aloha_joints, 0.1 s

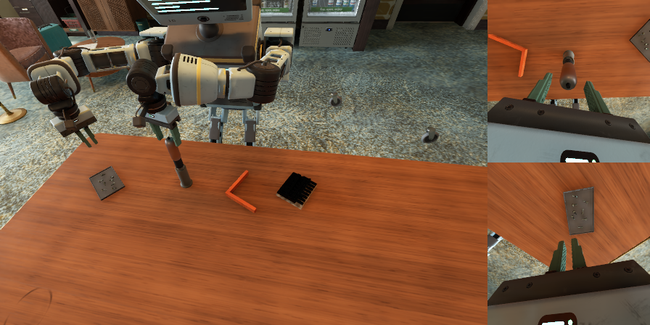R joints 130 65 -89 101 -84 98 -19, 500 -383 184, -1 1 -100, 83 -56 -1, 12. L joints 132 -1 -82 73 -82 100 59, 506 -65 238, 0 0 -100, -27 -96 0, 62. Torso joints 349. Base. Camera 995 290 717, -65 -15 -74, -17 98 -5
[2.303, -0.010, -1.434, 1.275, -1.425, 1.754, 1.035, 0.57, 2.275, 1.139, -1.561, 1.768, -1.465, 1.709, -0.340, 0.11, 0.349, 0.000, 0.000, 0.000]

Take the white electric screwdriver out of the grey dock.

[2.274, -0.004, -1.439, 1.296, -1.449, 1.741, 0.808, 0.57, 2.215, 1.135, -1.617, 1.693, -1.524, 1.611, -0.371, 0.11, 0.350, 0.000, 0.000, 0.000]
